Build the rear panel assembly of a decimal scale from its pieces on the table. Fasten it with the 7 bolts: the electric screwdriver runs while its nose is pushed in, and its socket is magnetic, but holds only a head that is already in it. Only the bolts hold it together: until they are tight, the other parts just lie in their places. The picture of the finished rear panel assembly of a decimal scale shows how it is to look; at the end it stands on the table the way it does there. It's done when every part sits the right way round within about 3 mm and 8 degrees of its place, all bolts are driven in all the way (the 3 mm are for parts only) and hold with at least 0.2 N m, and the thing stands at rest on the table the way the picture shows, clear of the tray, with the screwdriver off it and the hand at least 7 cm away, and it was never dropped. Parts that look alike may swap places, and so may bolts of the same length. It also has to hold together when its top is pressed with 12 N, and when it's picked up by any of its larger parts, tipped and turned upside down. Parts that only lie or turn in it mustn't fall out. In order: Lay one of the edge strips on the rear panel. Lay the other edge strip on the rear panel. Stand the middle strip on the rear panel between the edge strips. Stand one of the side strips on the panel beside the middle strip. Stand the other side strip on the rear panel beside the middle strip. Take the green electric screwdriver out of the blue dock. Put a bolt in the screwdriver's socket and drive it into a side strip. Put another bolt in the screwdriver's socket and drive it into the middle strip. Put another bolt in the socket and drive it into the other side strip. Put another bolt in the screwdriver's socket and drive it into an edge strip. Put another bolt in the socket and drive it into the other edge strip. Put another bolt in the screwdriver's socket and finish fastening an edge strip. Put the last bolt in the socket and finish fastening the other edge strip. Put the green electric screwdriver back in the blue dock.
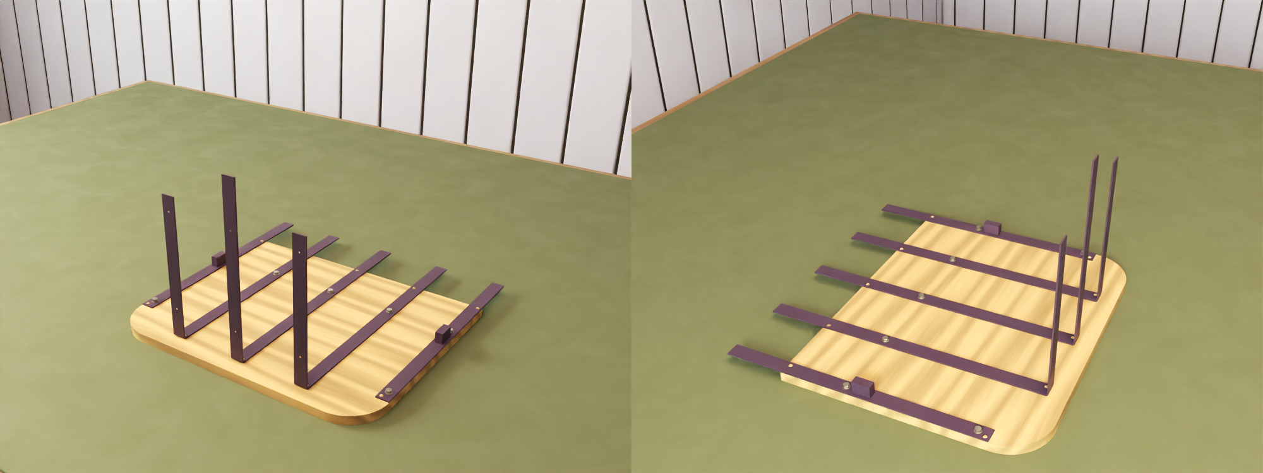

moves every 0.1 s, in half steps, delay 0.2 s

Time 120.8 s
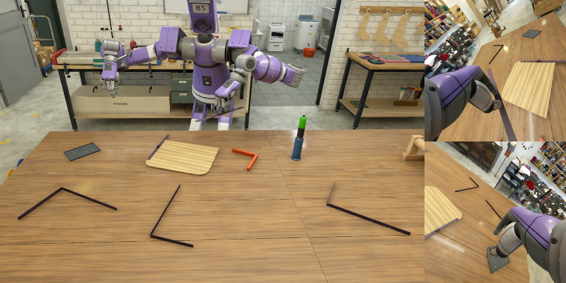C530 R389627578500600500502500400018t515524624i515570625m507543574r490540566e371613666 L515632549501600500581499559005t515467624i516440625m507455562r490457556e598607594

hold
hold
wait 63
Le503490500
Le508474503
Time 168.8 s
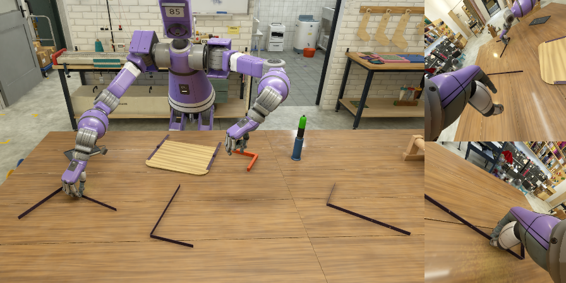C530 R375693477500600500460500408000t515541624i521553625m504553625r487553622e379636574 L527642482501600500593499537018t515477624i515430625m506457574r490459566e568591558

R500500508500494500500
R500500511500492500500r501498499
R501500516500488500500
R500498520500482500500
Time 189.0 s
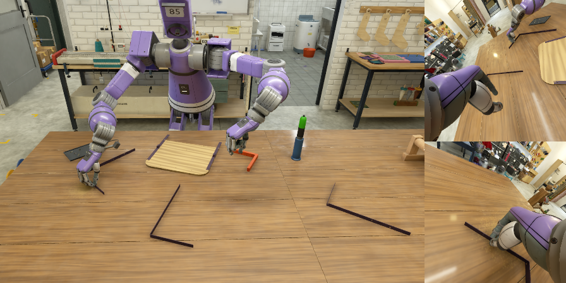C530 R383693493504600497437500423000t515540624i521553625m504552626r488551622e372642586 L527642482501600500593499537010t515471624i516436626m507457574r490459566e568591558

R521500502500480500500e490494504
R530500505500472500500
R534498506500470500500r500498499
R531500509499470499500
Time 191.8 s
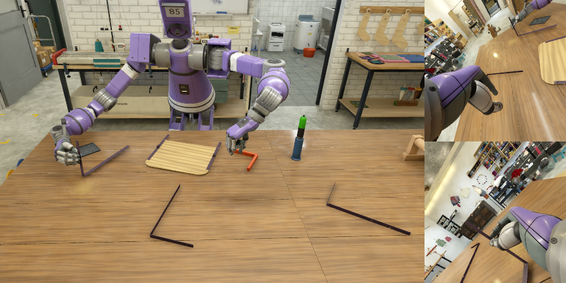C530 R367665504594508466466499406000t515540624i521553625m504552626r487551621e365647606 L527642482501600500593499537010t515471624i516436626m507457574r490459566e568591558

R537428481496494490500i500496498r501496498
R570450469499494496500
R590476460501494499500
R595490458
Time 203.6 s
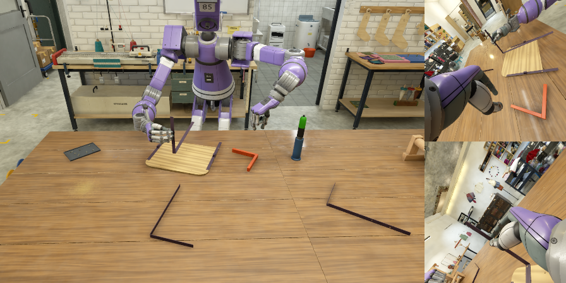C530 R461650526597495476476500403000t515540625i521553625m504552626r488550621e419652636 L553644536501600497595500532010t515471624i516436626m507457574r490459566e601592609

R500510497i499498499 L425530558492516500500e508502509
R499510499503500500500 L423532558492518500500
R499510499 L423532558490518501500
R499508496 L424532560490518501500
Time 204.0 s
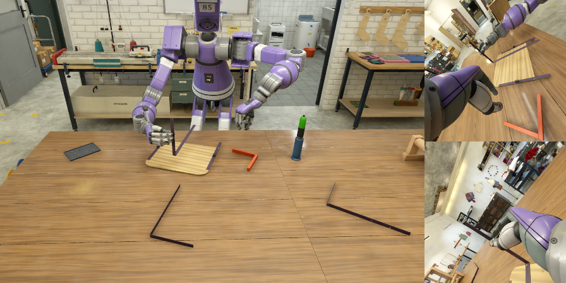C530 R461652526597495476476501403000t515540625i521553625m504552626r487551621e419652635 L537651547501600491598501521010t515471624i516436626m507457574r490459566e604593612

R500512497503500500500t500507498 L425534561492518500500
R500512497m500498499 L424532560492516500500e483504483
R499512499503500500500 L423532558490516501500
R500510497 L421532559489518500500
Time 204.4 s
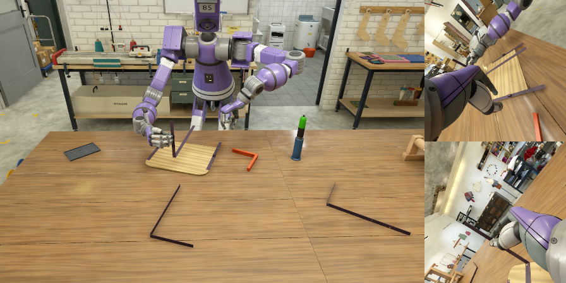C530 R460654525597496476476503403000t515540625i520553625m504552626r487551621e420652634 L521658559500599483600502508010t515471624i516436626m507457574r490459566e603595611

R500512497503502497500 L425534558490518498500
R500510497 L424532560492518500500
R500512497503500500500 L424532562490516501500e458518465
R500510497 L427532560490516501500
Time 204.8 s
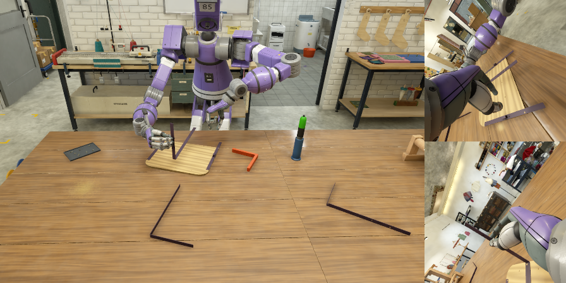C530 R460656525597495475475504403000t514540625i520553625m504552626r487551621e422652634 L504665572498597476600501495010t515471624i516436626m507457574r490459566e597597605

R500508497503500500500i500499500 L425530558489518500500
R500508497 L431530553492516500500
R501508499 L437526547492514500500
R500506500i500498499 L453520535494510500500
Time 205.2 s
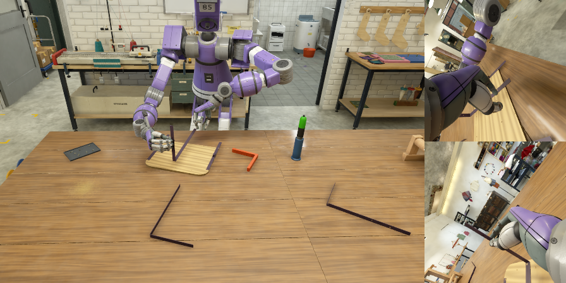C530 R460658524597495475475506403000t514540625i520553625m504552626r487551621e422652633 L488672584494595469598500482010t515471624i516436626m507457574r490459566e587603598

R500504500501500499500r501498499 L467514526496508501500
L486506511497504500500
hold
Rr500498499 L500500500
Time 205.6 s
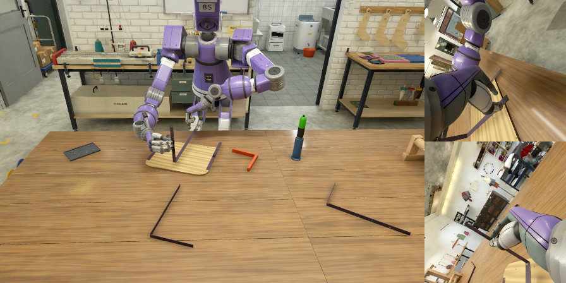C530 R460660524597495475475506403000t514540625i521553625m504552626r488551621e423652633 L479675591492594466597499476010t515471624i516436626m507457574r490459566e578610594

hold
hold
hold
hold
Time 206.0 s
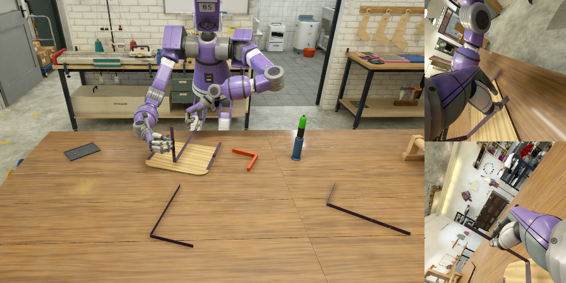C530 R460660524597495475475506403000t514540625i521553625m504552626r488552621e423652633 L479675591492594466597499476010t515471624i516436626m507457574r490459566e577610594

hold
Ri500499500
hold
hold
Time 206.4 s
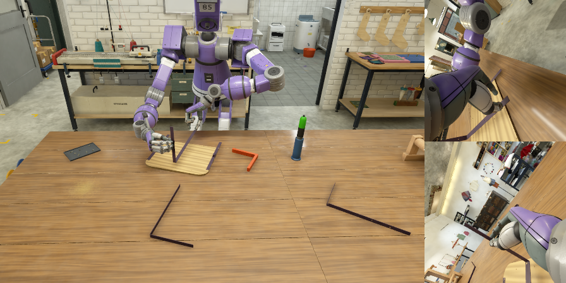C530 R460660524597495475475506403000t514540625i521553625m504552626r488552621e423652633 L479675591492594466597499476010t515471624i516436626m507457574r490459566e577610594

hold
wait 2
Rt501507497
hold
hold
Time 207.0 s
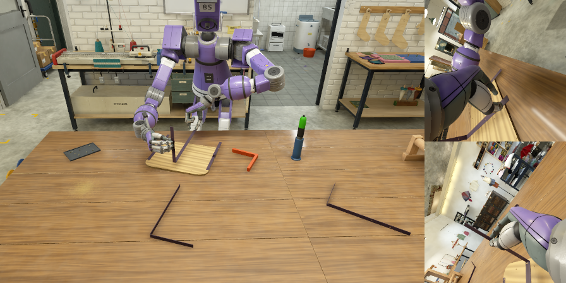C530 R460660524597495475475506403000t514540625i521553625m504552626r488552621e423652633 L479675591492594466597499476010t515471624i516436626m507457574r490459566e577610594

hold
hold
hold
hold
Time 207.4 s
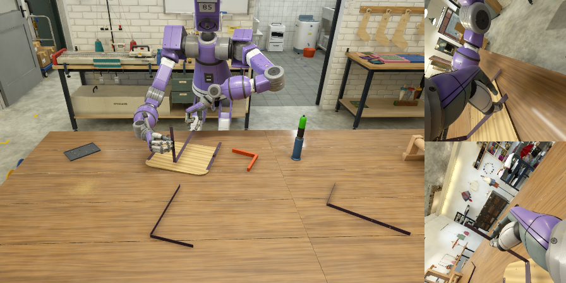C530 R460660524597495475475506403000t515540624i521553625m504552626r488552621e423652633 L479675591492594466597499476010t515471624i516436626m507457574r490459566e577610594

hold
hold
hold
hold
hold
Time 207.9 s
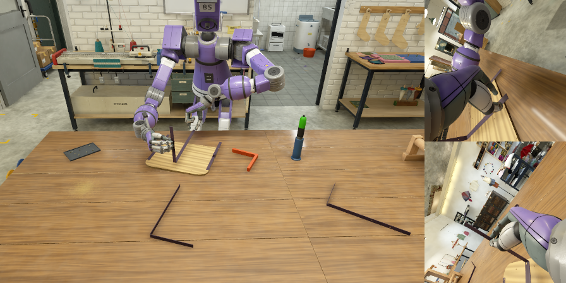C530 R460660524597495475475506403000t515540624i521553625m504552626r488552621e423652633 L479675591492594466597499476010t515471624i516436626m507457574r490459566e577610594

hold
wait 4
Rt501507498
hold
hold
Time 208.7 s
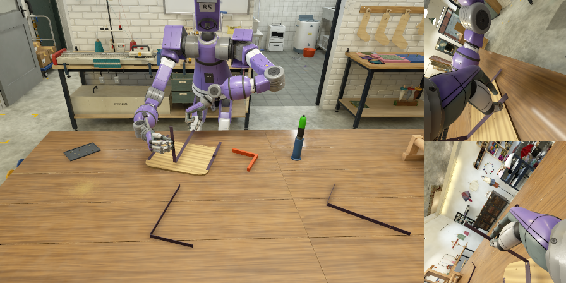C530 R460660524597495475475506403000t515540624i521553625m504552626r488552621e423652633 L479675591492594466597499476010t515471624i516436626m507457574r490459566e577610594

hold
hold
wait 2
R500510497500496500500
R500522497496494499500
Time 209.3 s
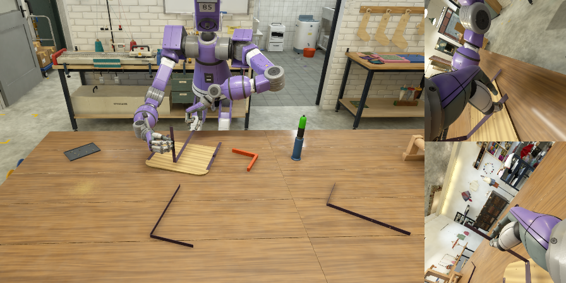C530 R460660524597495475475506403000t515540624i521553625m504552626r488552621e423652633 L479675591492594466597499476010t515471624i516436626m507457574r490459566e577610594

R501526499496494499500
R503522500497496500500
R500512500
hold
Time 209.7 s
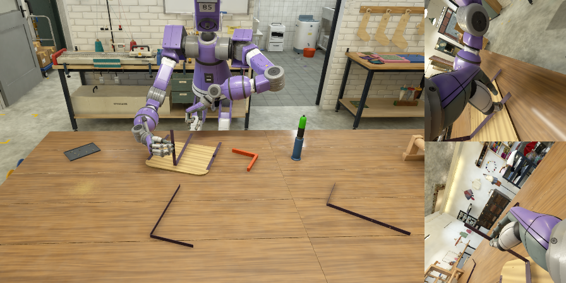C530 R461664524598494479479504402000t515540624i521553625m504552626r488552621e426651629 L479676591492594466597499476010t515471624i516436626m507457574r490459566e577610594

R500502500500500500500
hold
hold
hold
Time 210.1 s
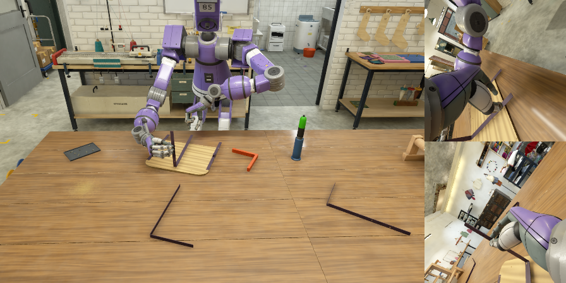C530 R461665524598494479479503402000t515540624i521553625m504552626r488552621e427650628 L479675591492594466597499476010t515471624i516436626m507457574r490459566e577610594

hold
hold
hold
hold
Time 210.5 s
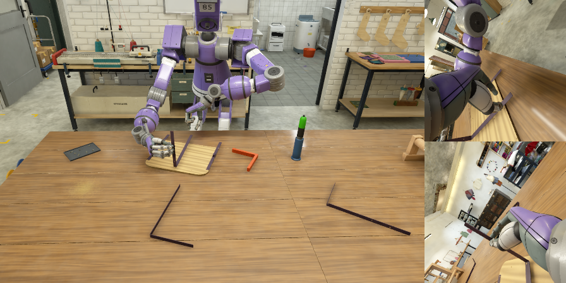C530 R461665524598494479479503402000t515540624i521553625m504552626r488552621e427650628 L479675591492594466597499476010t515471624i516436626m507457574r490459566e577610594

hold
hold
hold
hold
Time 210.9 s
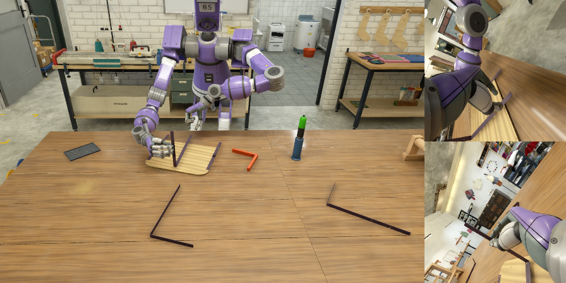C530 R461665524598494479479503402000t515540624i521553625m504552626r488552621e427650628 L479675591492594466597499476010t515471624i516436626m507457574r490459566e577610594

hold
hold
hold
hold
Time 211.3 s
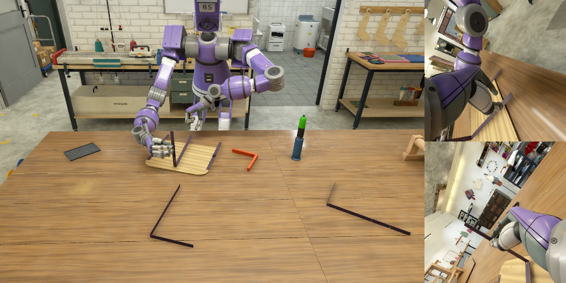C530 R461665524598494479479503402000t515540624i521553625m504552626r488552621e427650628 L479675591492594466597499476010t515471624i516436626m507457574r490459566e577610594

hold
hold
hold
hold
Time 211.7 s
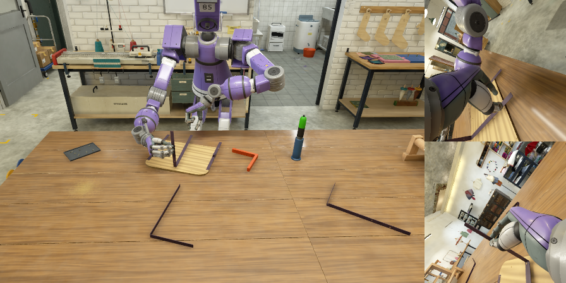C530 R461665524598494479479503402000t515540624i521553625m504552626r488552621e427650628 L479675591492594466597499476010t515471624i516436626m507457574r490459566e577610594

hold
hold
hold
hold
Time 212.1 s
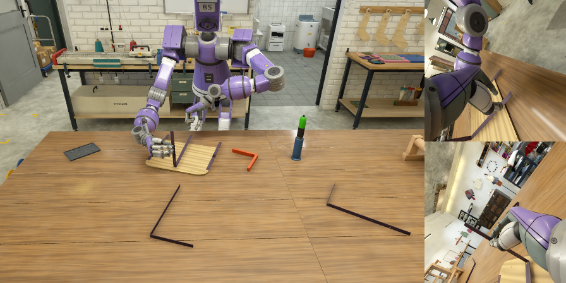C530 R461665524598494479479503402000t515540624i521553625m504552626r488552621e427650628 L479675591492594466597499476010t515471624i516436626m507457574r490459566e577610594

hold
hold
hold
hold
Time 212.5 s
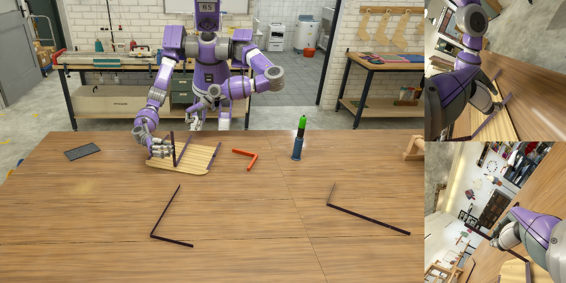C530 R461665524598494479479503402000t515540624i521553625m504552626r488552621e427650628 L479675591492594466597499476010t515471624i516436626m507457574r490459566e577610594

hold
hold
hold
hold
hold
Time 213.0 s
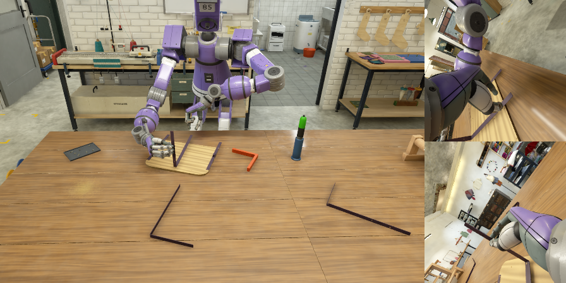C530 R461665524598494479479503402000t515540624i521553625m504552626r488552621e427650628 L479675591492594466597499476010t515471624i516436626m507457574r490459566e577610594

hold
hold
L501508501
R500500503499502501500 L500526503
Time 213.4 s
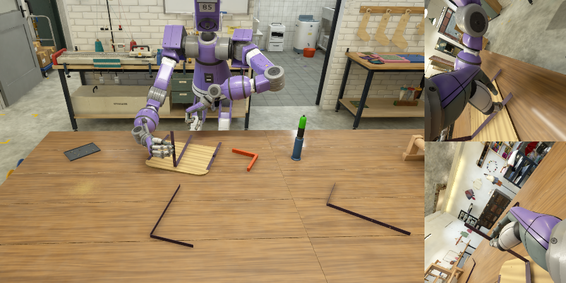C530 R461665524598494479479503402000t515540624i521553625m504552626r488552621e427650628 L479675591492594466597499476010t515471624i516436626m507457574r490459566e577610594

R500500503496504501500 L500546503
R500502503496506501500 L500558503
R501500501497504503500 L500558503
L500546503
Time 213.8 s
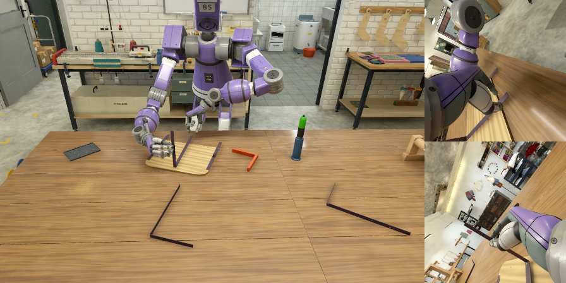C530 R461665524597494478478501403000t515540624i521553625m504552626r488552621e428651629 L479682591492594466597499476010t515471624i516436626m507457574r490459566e577614595

R500500500500500500500 L500532503
hold
R500500500
hold
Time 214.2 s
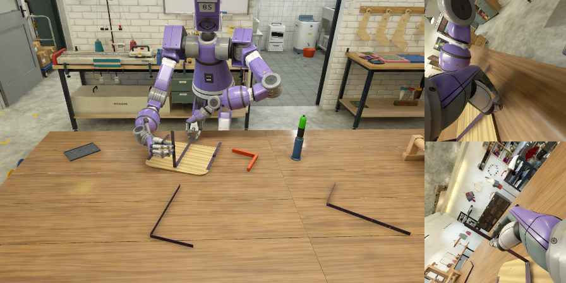C530 R461665524597495476476500403000t515540624i521553625m504552626r488552621e428652630 L479691592493594466597499476010t515471624i516436626m507457574r490459566e576620596

hold
hold
hold
hold
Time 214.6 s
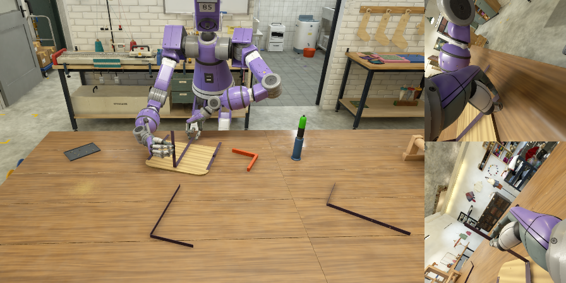C530 R461665524597495476476500403000t515540624i521553625m504552626r488552621e428652630 L479691592492594466597499476010t515471624i516436626m507457574r490459566e576621597

hold
hold
hold
hold
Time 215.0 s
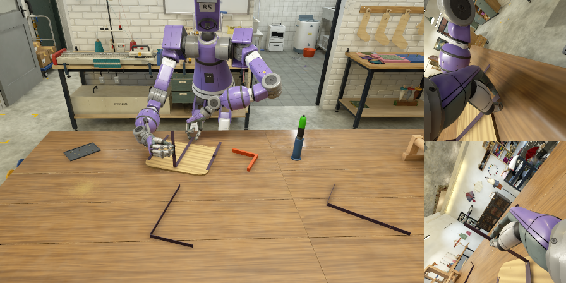C530 R461665524597495476476500403000t515540624i521553625m504552626r488552621e428652630 L479691592492594466597499476010t515471624i516436626m507457574r490459566e576621597

hold
hold
hold
hold
hold
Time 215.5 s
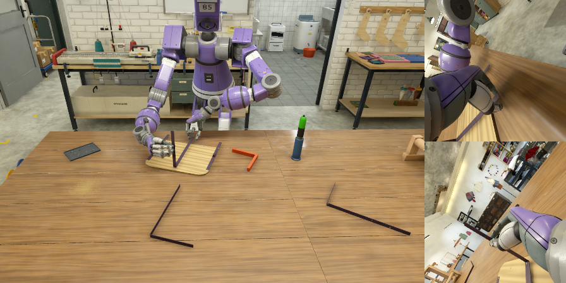C530 R461665524597495476476500403000t515540624i521553625m504552626r488552621e428652630 L479691592492594466597499476010t515471624i516436626m507457574r490459566e576621597

hold
hold
hold
hold
hold
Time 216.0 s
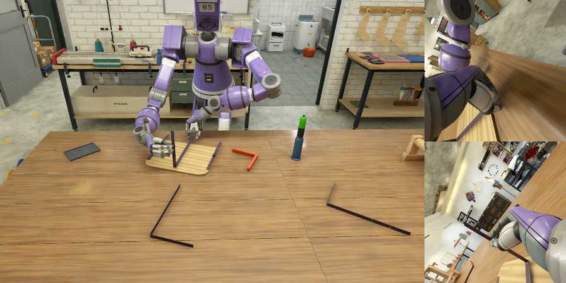C530 R461665524597495476476500403000t515540624i521553625m504552626r488552621e428652630 L479691592492594466597499476010t515471624i516436626m507457574r490459566e576621597

hold
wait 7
R500500500499500499500
R499502501
R500504503499500499500
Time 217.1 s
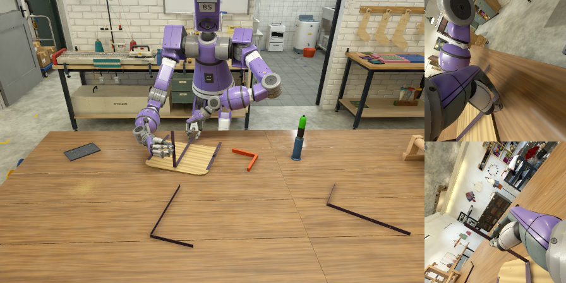C530 R461665524597495476476500403000t515540624i521553625m504552626r488552621e428652630 L479691592492594466597499476010t515471624i516436626m507457574r490459566e576621597

hold
R501502501499500501500
hold
R500502503497500500500
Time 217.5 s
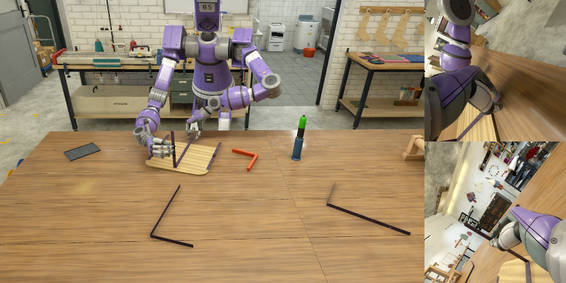C530 R461666525597494476476499403000t515540624i521553625m504552626r488552621e428652630 L479691592492594466597499476010t515471624i516436626m507457574r490459566e576621597

R500500503
R501500504t501506498i500496498m500497498r500501500
hold
R500500503
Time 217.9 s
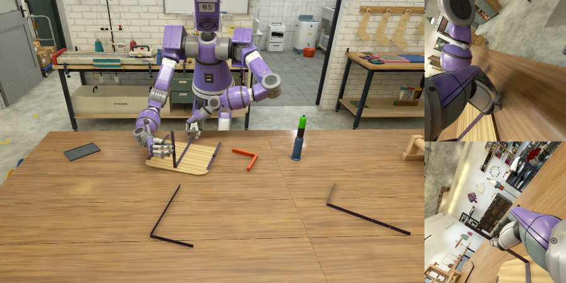C530 R461666525597494477476497403000t515541624i521553625m504552626r488551621e429652630 L479691592492594466597499476010t515471624i516436626m507457574r490459566e576621597

R500500503t500504499i500498500
hold
R500502503i500498499
R501502501
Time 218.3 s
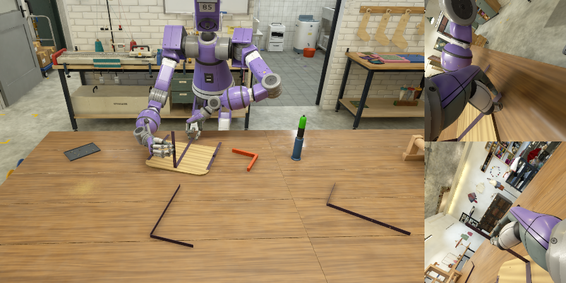C530 R461666526597494477476497403000t516544623i521551625m504551625r488552621e429653631 L479691592492594466597499476010t515471624i516436626m507457574r490459566e576621597

R500502500
hold
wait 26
L500504500
R500502497 L501506499
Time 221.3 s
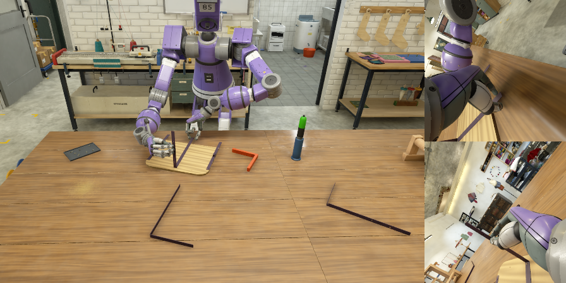C530 R461666526597494477476497403000t516545623i521552624m504551625r488552621e429653631 L479691592492594466597499476010t515471624i516436626m507457574r490459566e576621597

Rt500501500i500499500m500499500 L500506500
Rt499500500i500501500m500501500 L500502500501498499500
R500500500t500499500m500502500r500501500
Rt500498500i500502500m500503500r500503500 L500500500
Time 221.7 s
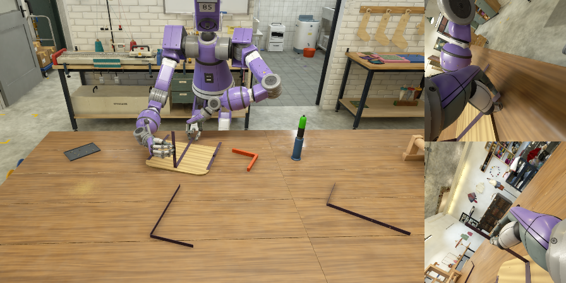C530 R461667526597494477476497403000t516544624i521552625m504551625r488552621e429652631 L479692592493594466597499476010t515471624i515436626m507457574r490459566e576621597

Rt500498500i500503500m500503500r500504500
Rt500496500i500505500m500505500r500505500
Rt499489500i500511500m500511500r500509500
Rt499484501i500514501m500513501r500513501
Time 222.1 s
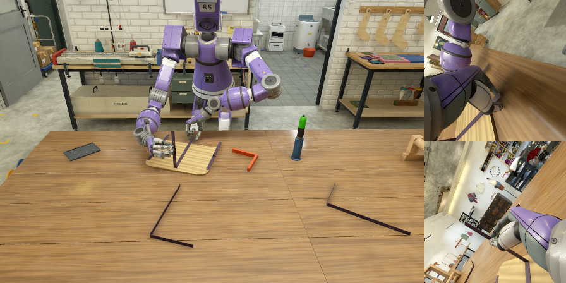C530 R461667526597494477476497403000t516542624i521554624m504554625r488556621e429653631 L479692592493594466597499476010t515471624i515436626m507457574r490459566e576621597

Rm500511501
hold
Rt500497500r500502500
hold
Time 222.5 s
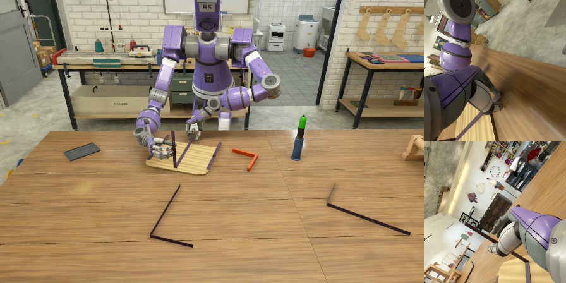C530 R461667526597494477476497403027t515527624i521568625m504568626r488569622e429652631 L479692592493594466597499476010t515471624i515436626m507457574r490459566e576621597

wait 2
R489498503 L501500499
R474498505 L504502499
R462496509 L507502499
R459496512
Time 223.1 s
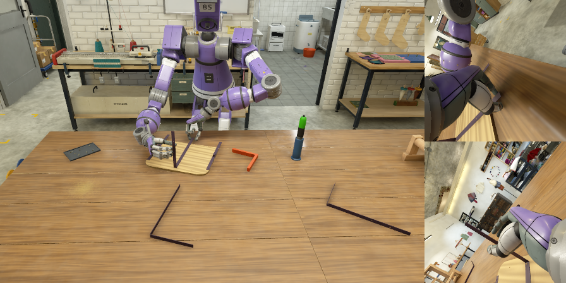C530 R460666526597494477476497403029t515525624i521569625m503570626r488570622e428652631 L480692592493594466597499476010t515471624i516436626m507457574r490459566e576621597

R463496511 L503500500
R472498508 L503500500
R484498504
R496500501
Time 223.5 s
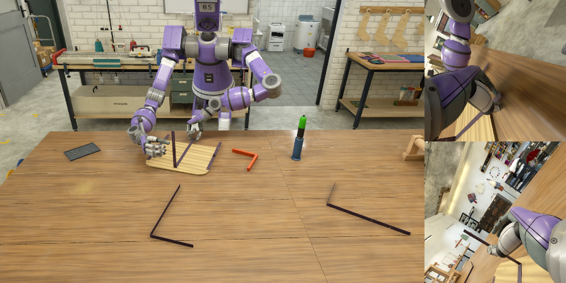C530 R452666528597494477476497403030t515525624i521569625m503570626r488570622e424652632 L481692591493594466597499476010t515471624i515435626m507457574r490459566e577621597

R500500500
L496500501e494494497
L491500503
L490500501
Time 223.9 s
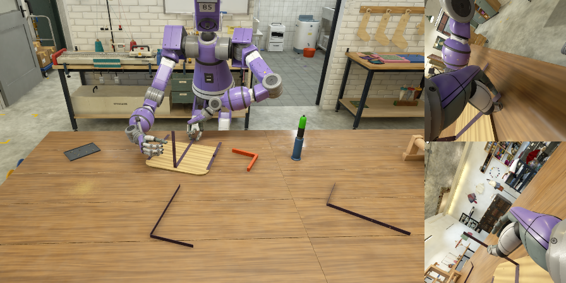C530 R450665529597494477476497403030t515525624i521569625m503570626r488570622e423652633 L481692591493594466597499476010t515471624i515435626m507457574r490459566e577621597

L493502501
L494500503
L496500501
L496498501
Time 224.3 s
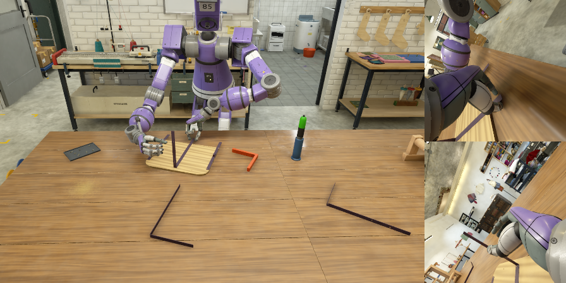C530 R450665529597494477476497403030t515525624i521569625m503570626r488570622e423651632 L479692592493594466597499476010t515471624i515435626m507457574r490459566e575620596

hold
hold
L504500499
L507500499
